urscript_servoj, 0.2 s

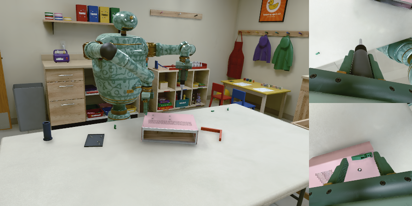R joints 104 14 -123 106 -110 68 -152, 398 -48 126, 1 0 -100, -69 72 0, 63. L joints 98 63 -84 123 133 -116 54, 397 272 292, 1 -1 -100, -71 -71 0, 33. Torso joints 345. Base. Camera 1472 -912 600, -72 63 -30, 65 76 4
servoj([1.8155, 0.2400, -2.1491, 1.8465, -1.9247, 1.1915, -2.6483]) # right
rq_move(109) # right
servoj([1.7110, 1.1076, -1.4745, 2.1512, 2.3188, -2.0231, 0.9352]) # left
rq_move(179) # left
set_torso([0.345])
set_base([0.000, 0.000, 0.0000])

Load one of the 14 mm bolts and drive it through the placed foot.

servoj([1.8240, 0.2887, -2.1358, 1.8784, -1.9377, 1.2177, -2.4695]) # right
servoj([1.7137, 1.1072, -1.4743, 2.1521, 2.3218, -2.0250, 0.9377]) # left
rq_move(255) # left
set_base([0.000, 0.000, 0.0002])
